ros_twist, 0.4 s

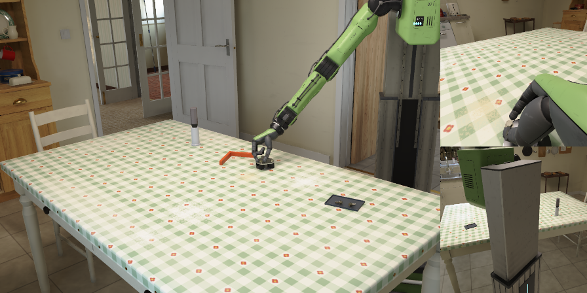R 438 -621 45, 58 6 -81, 10 -100 0, 6, tips 16 32 124, 16 62 126, 6 43 74, -10 41 66. Base. Camera 2141 -300 686, -91 -26 -32, -26 96 -5

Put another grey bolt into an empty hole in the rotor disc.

twist: {linear: {x: -0.003, y: -0.004, z: 0.047}, angular: {x: -0.09, y: 0.03, z: 0.11}}
gripper: {position: 0.010}
thumb: {thumb_x: -0.002, thumb_y: -0.007, thumb_z: 0.000}
index: {index_x: -0.001, index_y: 0.003, index_z: -0.003}
middle: {middle_x: 0.000, middle_y: 0.000, middle_z: 0.000}
ring: {ring_x: 0.000, ring_y: 0.000, ring_z: 0.000}
cmd_vel: {linear: {x: 0.000, y: 0.000}, angular: {z: 0.000}}
